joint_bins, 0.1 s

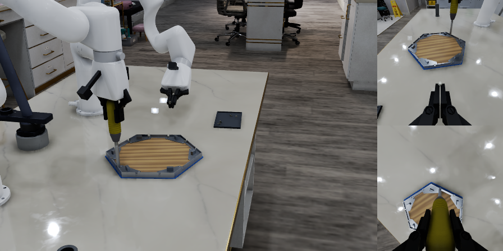R joints -3 -23 38 142 17 57 136, 347 -112 185, 0 0 -100, -92 38 0, 34. L joints -53 12 36 143 55 64 -149, 410 257 92, 0 -85 -52, -100 0 0, 2. Camera 814 -1153 620, -22 89 -39, 97 23 -2

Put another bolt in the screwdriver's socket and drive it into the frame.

128 128 127 127 128 130 126 1 128 128 128 128 128 128 128 0
